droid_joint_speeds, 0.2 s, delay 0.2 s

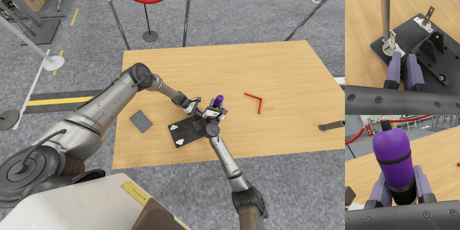R joints 32 17 -62 90 -55 -41 -91, 602 -5 933, 96 28 3, 28 -96 1, 36. L joints 75 17 -138 64 -137 -38 34, 555 46 795, 10 -89 -45, -99 -11 0, 11. Torso joints 394. Base. Head 34 68. Camera 207 32 1517, 30 20 -93, 56 -83 0

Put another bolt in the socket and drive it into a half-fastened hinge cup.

[0.02, 0.02, 0.00, 0.04, 0.06, -0.02, -0.05, 1.00, 0.00, 0.00, 0.00, 0.00, 0.00, 0.00, 0.00, 0.89, 0.000, 0.000, 0.000, 0.00, 0.00, 0.00]
